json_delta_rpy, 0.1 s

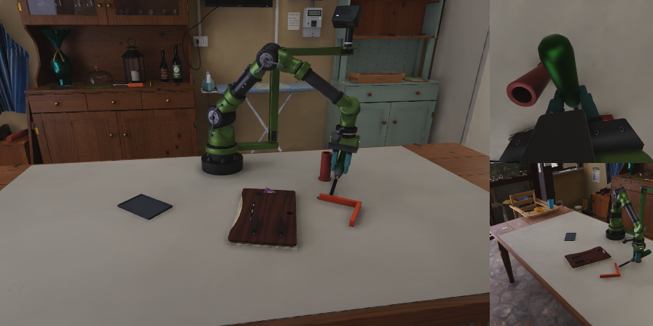R 239 396 68, -3 -4 -100, 56 83 -5, 33. Camera 1257 -93 507, -92 14 -36, 15 99 0

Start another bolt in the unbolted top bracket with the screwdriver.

{"arm": {"position": {"x": -0.1, "y": -0.3, "z": 1.0}, "rotation": {"roll": 1.4, "pitch": -0.7, "yaw": -1.0}, "grip": 0.00}}
